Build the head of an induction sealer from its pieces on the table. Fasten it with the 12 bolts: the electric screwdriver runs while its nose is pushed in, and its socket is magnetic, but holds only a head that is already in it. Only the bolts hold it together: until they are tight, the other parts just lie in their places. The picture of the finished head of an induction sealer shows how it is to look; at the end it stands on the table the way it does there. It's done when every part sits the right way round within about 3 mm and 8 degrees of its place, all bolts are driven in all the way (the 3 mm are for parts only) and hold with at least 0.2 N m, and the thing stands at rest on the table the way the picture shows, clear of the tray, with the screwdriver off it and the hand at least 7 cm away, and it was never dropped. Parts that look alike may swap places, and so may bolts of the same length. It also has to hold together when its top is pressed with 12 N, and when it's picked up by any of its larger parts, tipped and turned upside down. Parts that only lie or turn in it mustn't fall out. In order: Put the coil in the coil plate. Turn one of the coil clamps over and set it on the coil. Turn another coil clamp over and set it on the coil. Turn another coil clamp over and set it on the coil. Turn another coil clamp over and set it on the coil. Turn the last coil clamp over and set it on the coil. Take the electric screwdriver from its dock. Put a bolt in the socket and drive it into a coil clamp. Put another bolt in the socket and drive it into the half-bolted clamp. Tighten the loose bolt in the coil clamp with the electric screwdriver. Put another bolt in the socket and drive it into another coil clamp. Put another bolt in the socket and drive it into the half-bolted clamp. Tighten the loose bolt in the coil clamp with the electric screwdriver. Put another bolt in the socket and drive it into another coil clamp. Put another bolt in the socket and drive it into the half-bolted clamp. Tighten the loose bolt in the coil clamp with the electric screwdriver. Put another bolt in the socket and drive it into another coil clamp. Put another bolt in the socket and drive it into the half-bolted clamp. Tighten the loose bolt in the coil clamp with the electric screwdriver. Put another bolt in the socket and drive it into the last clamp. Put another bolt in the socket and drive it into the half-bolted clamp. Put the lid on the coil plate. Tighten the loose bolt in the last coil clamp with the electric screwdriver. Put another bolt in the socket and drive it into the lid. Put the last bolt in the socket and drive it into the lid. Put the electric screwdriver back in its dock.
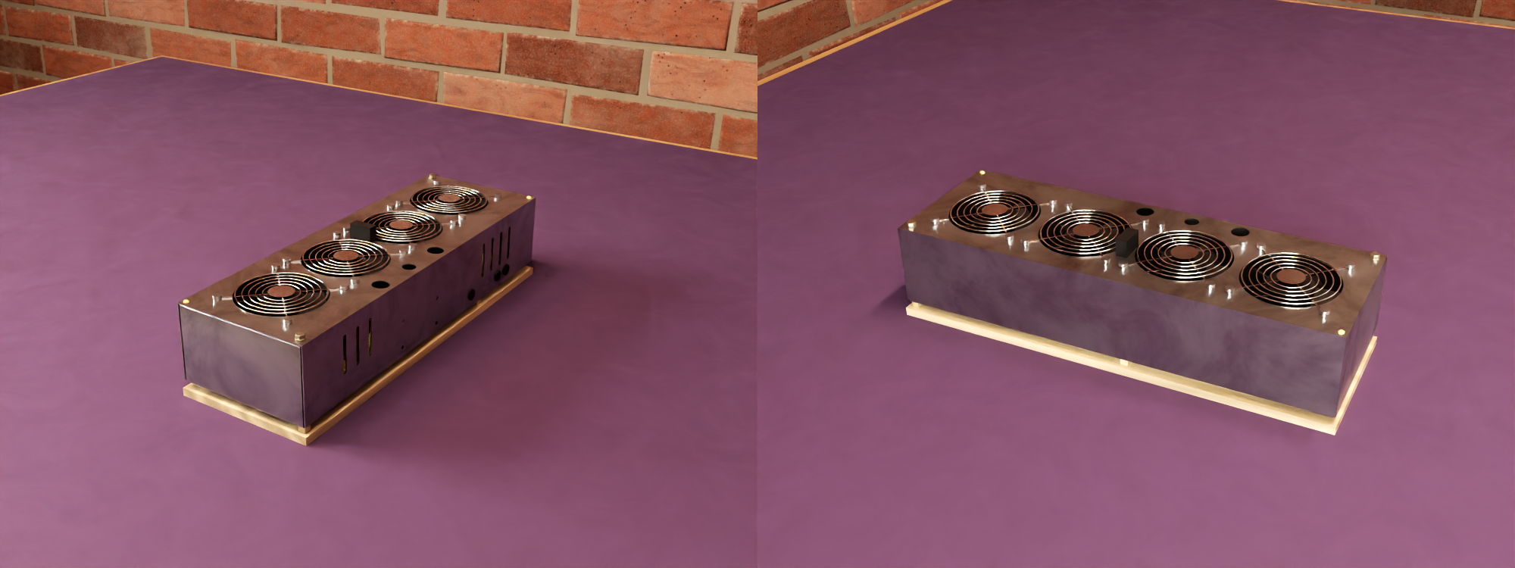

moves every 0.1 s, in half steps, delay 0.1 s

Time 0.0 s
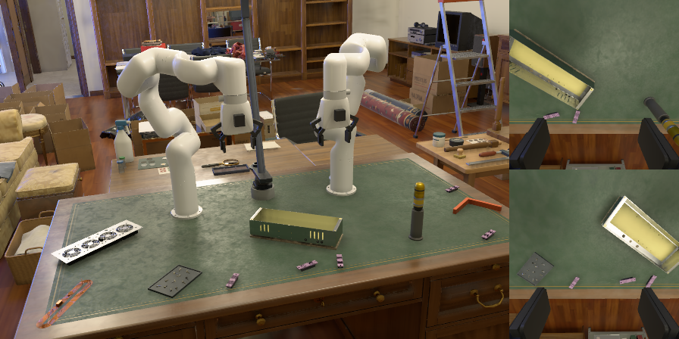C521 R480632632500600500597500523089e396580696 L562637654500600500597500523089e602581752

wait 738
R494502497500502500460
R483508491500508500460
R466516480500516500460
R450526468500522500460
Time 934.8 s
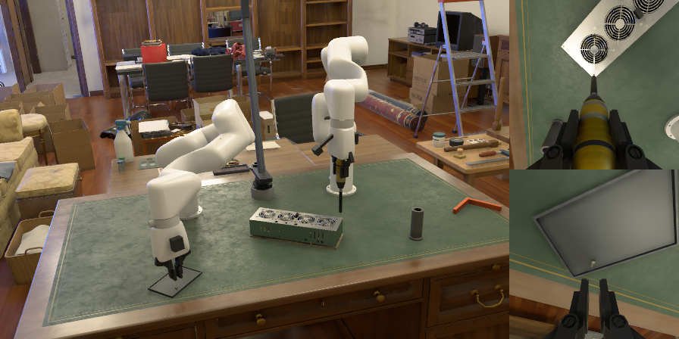C521 R431703561506599491581500559011e480622657 L564656633499600500459500591032e579576738

hold
hold
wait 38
R499510498497498495500 L500502500
R499520498495496487500 L501506502
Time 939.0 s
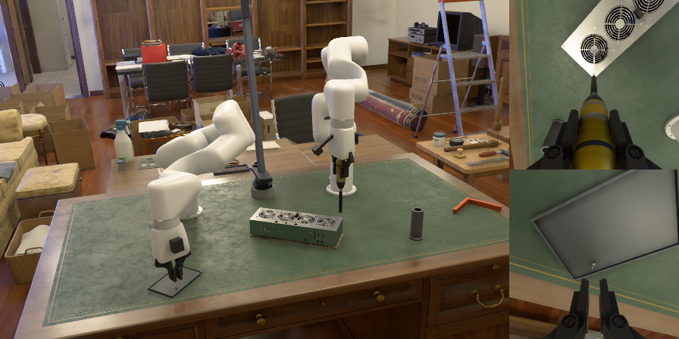C521 R431703561506599491581500559011e480622657 L564656633499600500459500591032e579576738

R497530499495496482500 L501510502
R499530498494496485500 L501512502
R500528500497496490500 L500510500
R500520500 L500510500
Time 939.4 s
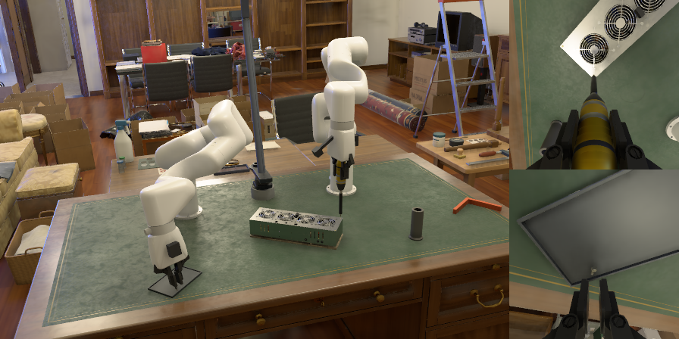C521 R431709560517598488579494561011e477621654 L565658634499600500459500591032e579576738

R501508497 L502504499
R502508499 L503502501
R498506501
R500504500 L501498497
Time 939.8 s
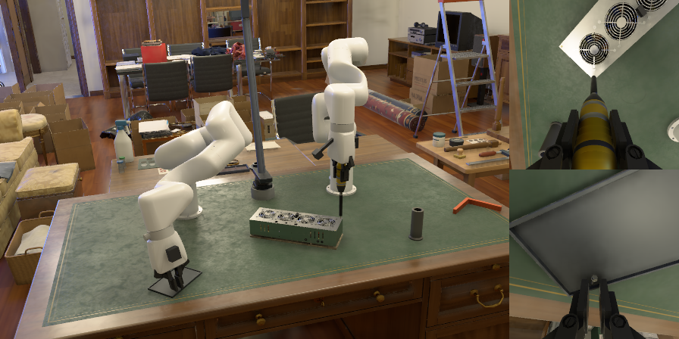C521 R431711560518598488579493562011e477622653 L565660634499600500459500591032e579576737

L497498499
R502500499500500500496 L496498500
R500500500 L497498502
L501500502
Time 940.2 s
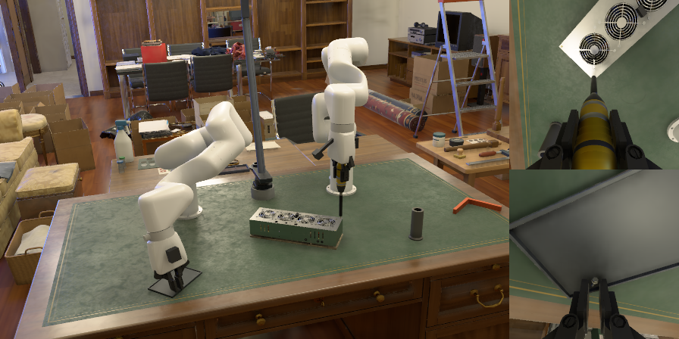C521 R431712560518598488579493562010e477622653 L564659634499600500459500591032e579576737

L502502499
L501504497
R497498506499492503500 L501504497
R495498516500480509500 L501502502
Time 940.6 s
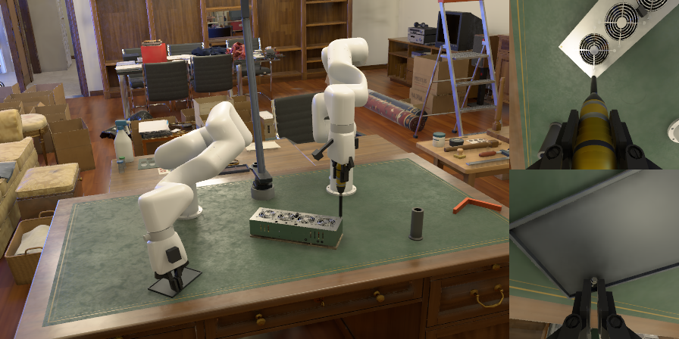C521 R431712560518598488578493562006e477622653 L565660634499600500459500591032e579576737

R491500525501468513500
R492502530502460515500 L500498504
R490504526503462514500 L498500501
R494504517503472510500 L497500499
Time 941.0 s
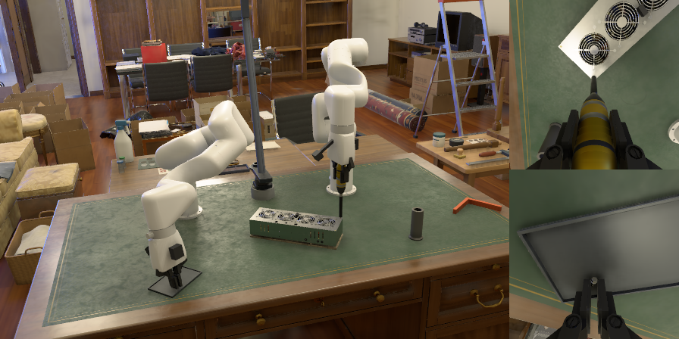C521 R429712566511599492562499578006e479622656 L565661634499600500459500591032e579576738

R497504511503484505500
R497502506501494502504 L500498500
R499502503
L502498503
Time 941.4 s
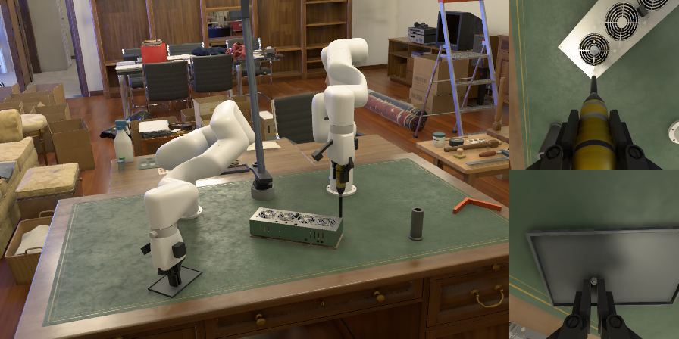C521 R429712567509599494554501584006e480622657 L564661634499600500459500591032e579576737

L501498502
R500500500500502500500 L498498501
R503500496500510500500
R505500493500520500500 L500500496
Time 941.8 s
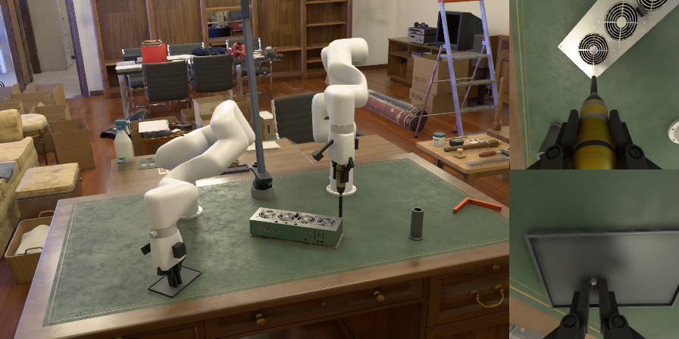C521 R429712567509599494555501584011e480622657 L564661634499600500459500591032e579576738

R507500492500518500500 L503500496
L503500501
R502502499500502500500
R500506500
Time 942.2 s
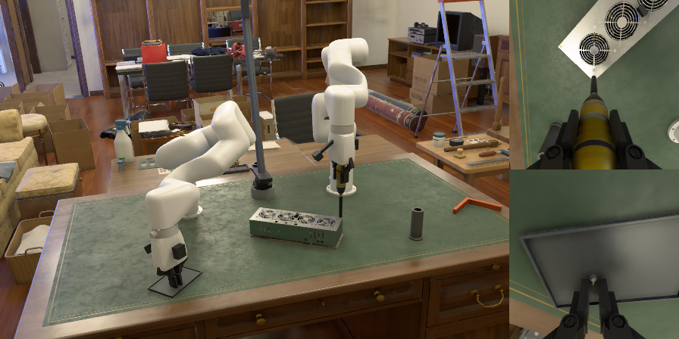C521 R430712566508599493563500578011e480623657 L565661634499600499459500591032e579576738

hold
hold
hold
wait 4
L500498500502500499500
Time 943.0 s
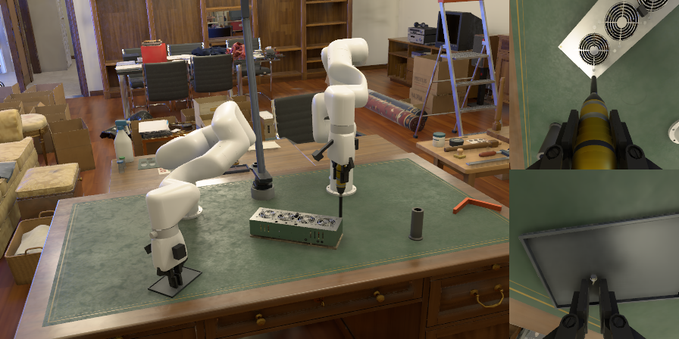C521 R430712566508599493563500578011e480623657 L565661634499600499459500591032e579576738

hold
hold
hold
hold
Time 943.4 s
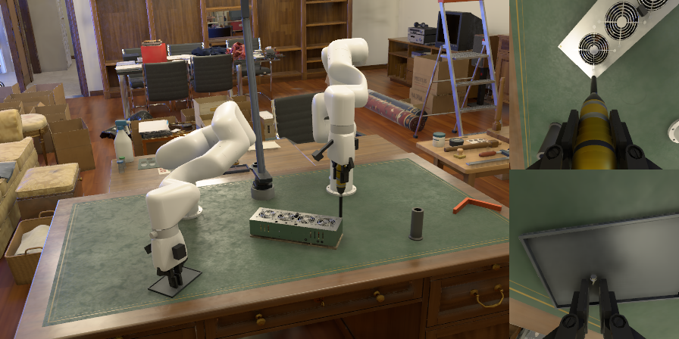C521 R430712566508599493563500578011e480623657 L565661634499600500459500591032e579576737

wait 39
R500506500500500500495 L501500502
R500506500500500500495 L501502502
R500506500500500500495 L501506502
L501510502
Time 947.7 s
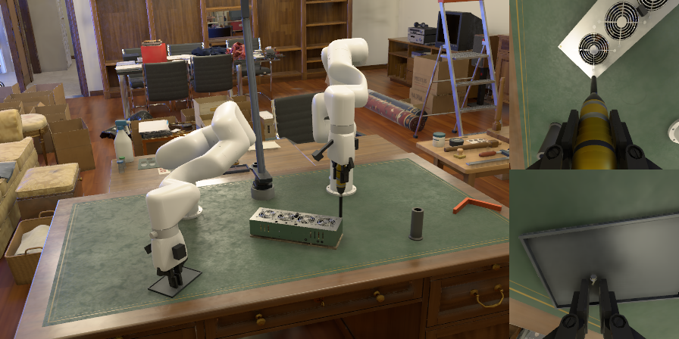C521 R430712566508599493563500578008e480623657 L565661634499600499459500591032e579576737

R500506500500500500495
R500500500 L502512503
L502512503
hold
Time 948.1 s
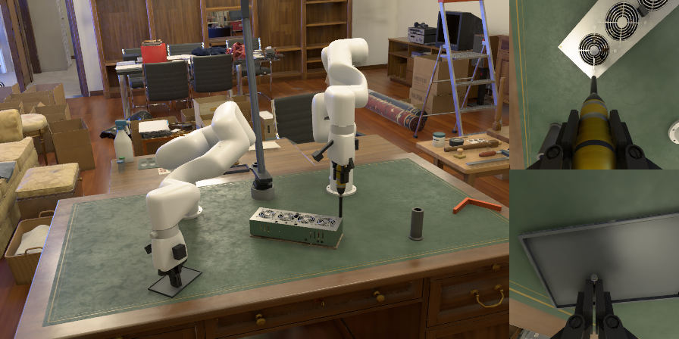C521 R430712566508600494563500578002e480623657 L565661634499600500459500591032e579576737

R500504500 L500510504
L500512504
hold
hold
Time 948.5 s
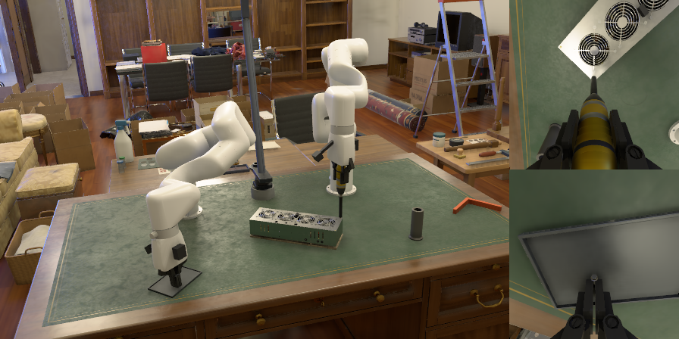C521 R430712566508599493563500578002e480623657 L565662634499600499459500591032e579576737

L500512504
hold
L502514503
hold
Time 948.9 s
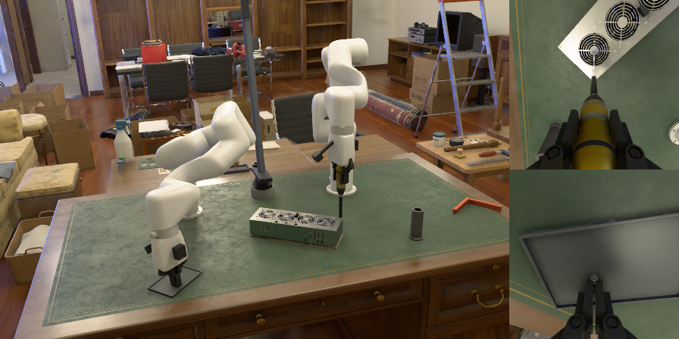C521 R430712566508599493563500578002e480623657 L565662634499600499459500591032e579576737

hold
L500512504
hold
hold
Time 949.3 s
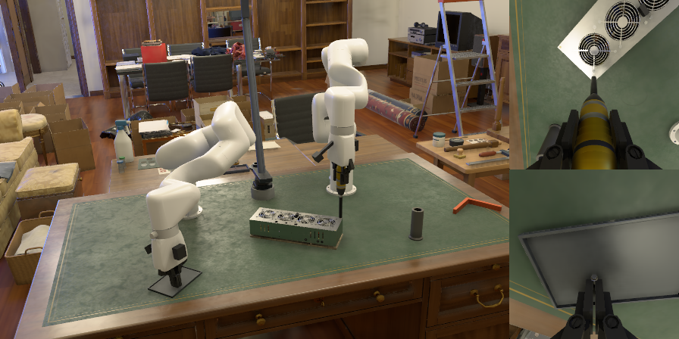C521 R430712566508599493563500578002e480623657 L565662634499600499459500591032e579576737

L502512503
hold
hold
L500512504
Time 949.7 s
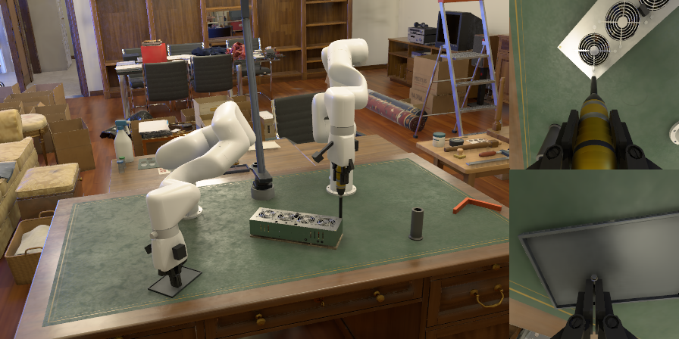C521 R430712566508599493563500578002e480623657 L565662634499600499459500591032e579576737

L499512503
hold
hold
hold
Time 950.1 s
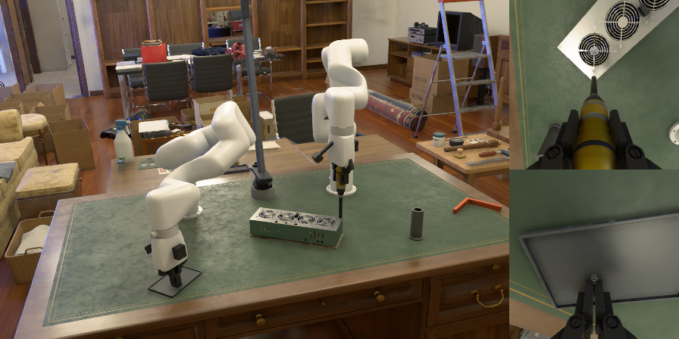C521 R430712566508599493563500578002e480623657 L564662634499600500459500591032e579575737

hold
hold
hold
hold
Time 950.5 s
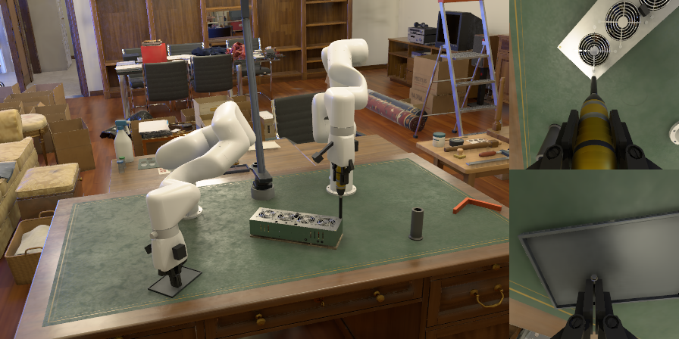C521 R430712566508599493563500578002e480623657 L564662634499600500459500591032e579575737

hold
hold
hold
hold
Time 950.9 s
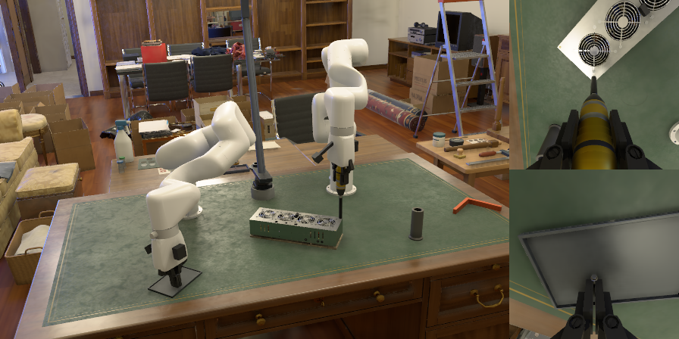C521 R430712566508599493563500578002e480623657 L565662634499600500459500591032e579575737

hold
hold
hold
hold
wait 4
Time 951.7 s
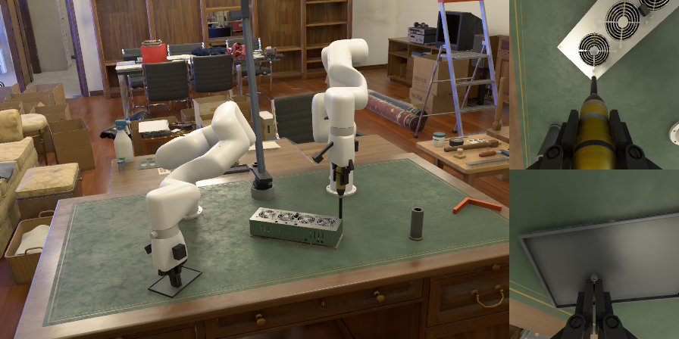C521 R430712566508599493563500578002e480623657 L565662634499600500459500591032e579575737

hold
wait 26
R500498500500498500500 L502508503
R501484502499496498500 L502504503
R507466505500484496500 L501500502500498500500
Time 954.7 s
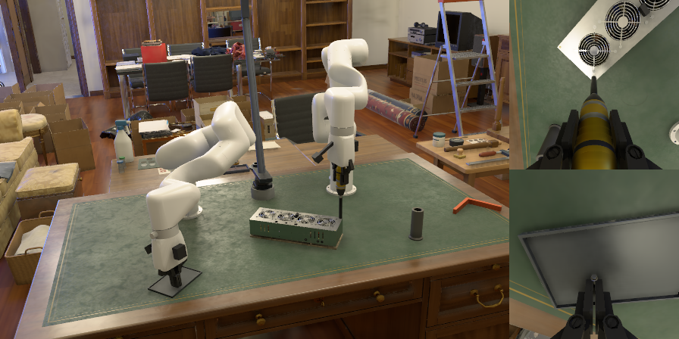C521 R430712566508599494562500579002e480622657 L565662634499600500459500591032e579576737

R521450509501462493500 L500498500502494499500
R537456516503438489500e487466510 L499496498502492499500
R549466518501424486500 L499496498
R552482519501418481500 L499494498500496500500
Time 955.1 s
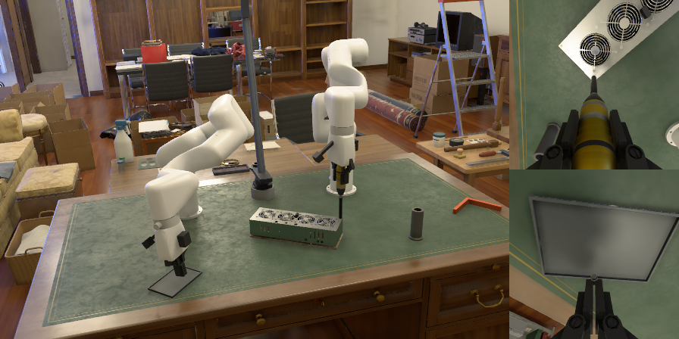C521 R436703569516599498528497596002e478615660 L565662634499600500455500589032e579575737

R555490520496416477500 L499490498
R551496522493418476500 L499488498
R551498522490418474500
R549500523487418473500
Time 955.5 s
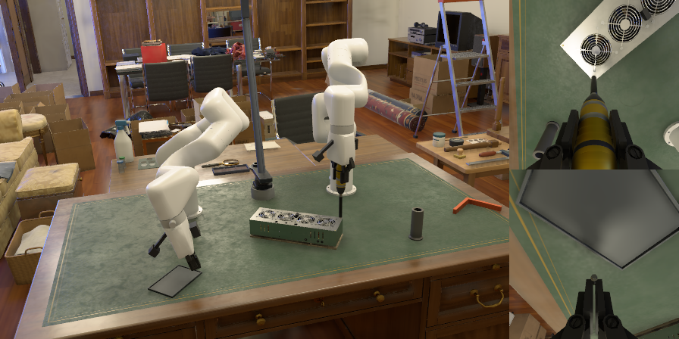C521 R447702574531595509469501595002e472609659 L564660633499600500454500589032e579575737

R546498520483422470500
R550498520482422469500
R551498522479422466500
R554498522476424465500
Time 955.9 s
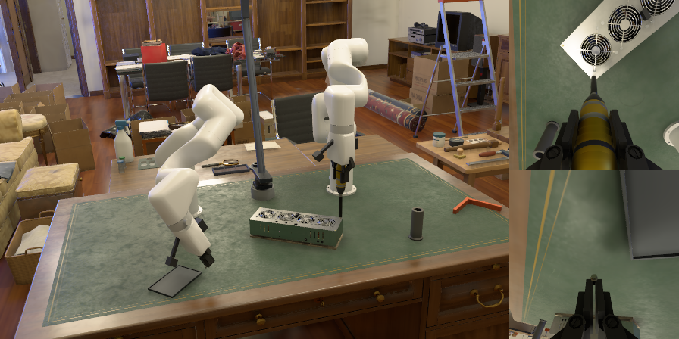C521 R457701578543588518426523564002e468604657 L564661633499600500454500589032e579575737

R551500522472426463500
R554500522470428459500
R550500524468432459500
R551498522467434457500
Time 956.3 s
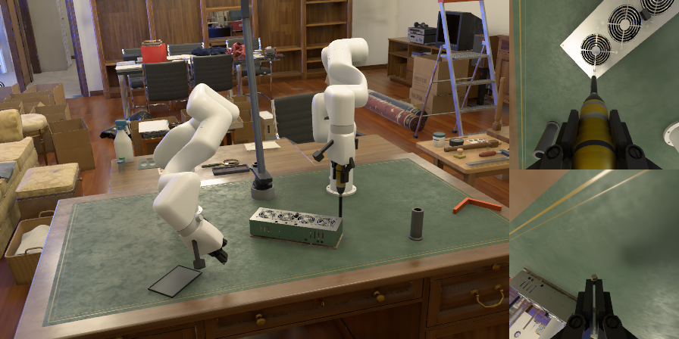C521 R468701583556579526417554513002e464602656 L564661633499600500454500589032e579575737

R550498520465436458500
R550498520461436455500
R550496520459440452500
R549498523459442452500
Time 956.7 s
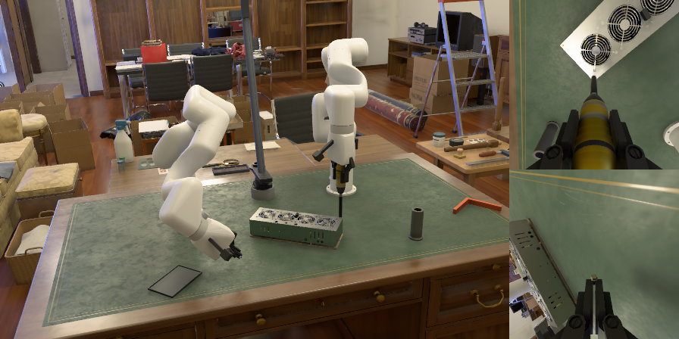C521 R478701587565568533443573463002e461602653 L564661633499600500454500589032e579575737

R549496523455444449500
R551496522453448449500
R550500520452452447500
R551500522452454447500
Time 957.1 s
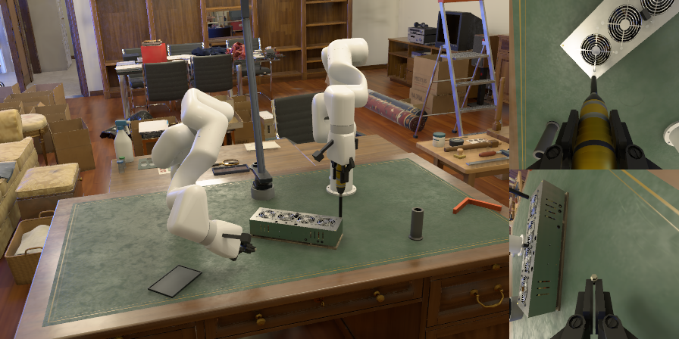C521 R489700592574555540490567426002e460604650 L564661633499600500454500589032e579575737

R549498523449456446500e491508484
R547498522450462448500
R537498516460472458500
R530498513470480467500
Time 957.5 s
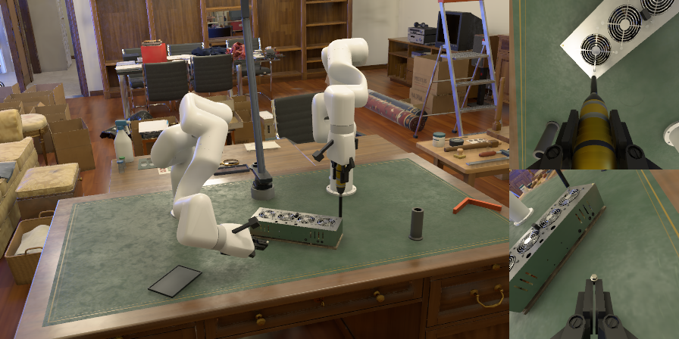C521 R498700596579542545531536412002e459605648 L564661633499600500454500589032e579575737

R524498510472484470500
R525498511473484472500
R538496518471484468500
R544496521474486471500
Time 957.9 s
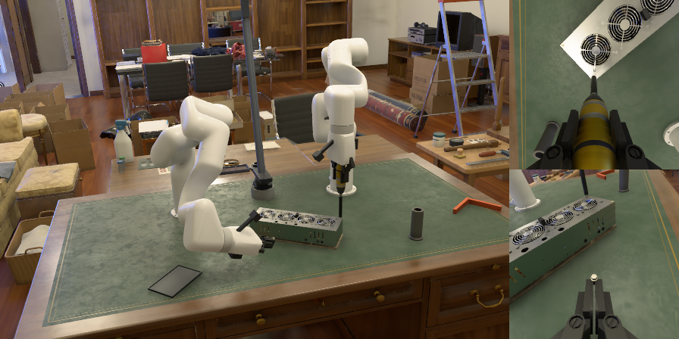C521 R504700598582533547546509412002e459607647 L564661633499600500454500589032e579575737

R538500522486492483500
R526498513
R513498507
R504500503e495494503
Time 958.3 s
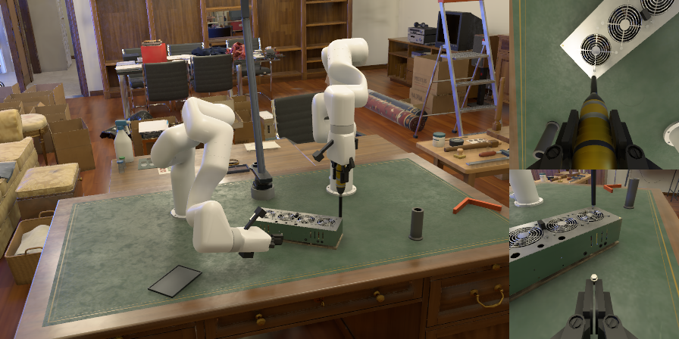C521 R510699601583530548550500413002e461607648 L564661633499600500454500589032e579575737

hold
hold
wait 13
L499496498
L496484497
